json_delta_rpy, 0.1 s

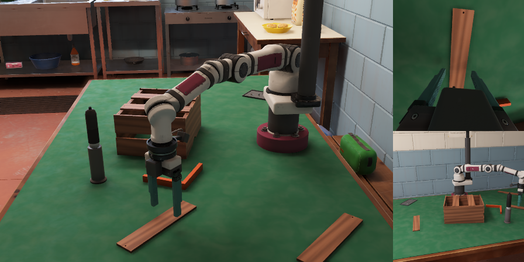R 380 436 802, 0 -1 -100, 75 -66 0, 64. Camera 329 1348 1376, -3 -92 -39, -100 4 -2

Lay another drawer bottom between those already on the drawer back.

{"arm": {"position": {"x": 0.0, "y": 0.0, "z": -2.0}}}
